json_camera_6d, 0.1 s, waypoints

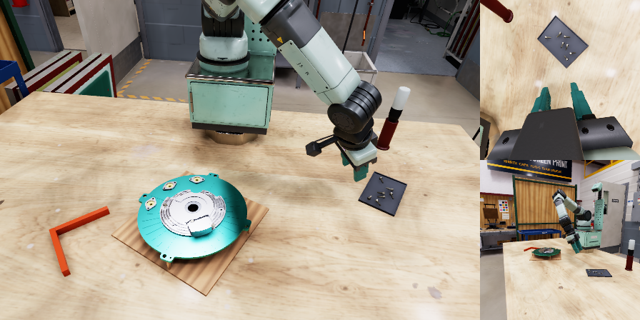R 275 19 736, 30 52 80, 33 73 -60, 40. Camera 600, 3 -78 -62
{"arm": {"position": [0.275, 0.019, 0.736], "rotation": [0.895, -0.443, -0.048, 0.330, 0.730, -0.598], "gripper": 0.040}}

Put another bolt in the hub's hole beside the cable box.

{"arm": {"position": [0.336, 0.046, 0.784], "rotation": [0.715, -0.681, 0.162, 0.636, 0.536, -0.554], "gripper": 0.040}}
